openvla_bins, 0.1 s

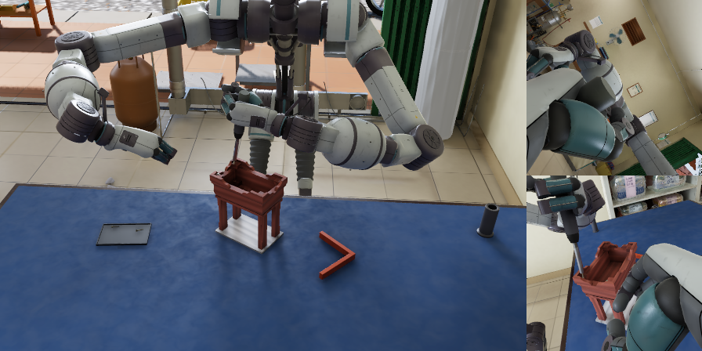R -280 -59 1503, 32 29 90, 88 26 -39, 3, tips 24 41 133, 27 75 135, 9 54 93. L -99 -234 1512, -51 -61 61, 84 -23 48, 0, tips 48 -80 125, 30 -52 80, 8 -50 80. Base. Camera 1803, 0 -83 -55

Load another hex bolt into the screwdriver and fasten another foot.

128 128 128 128 128 128 5 128 128 128 128 128 128 128 128 128 127 128 129 126 129 126 0 128 128 128 128 128 128 128 128 128 128 128 128
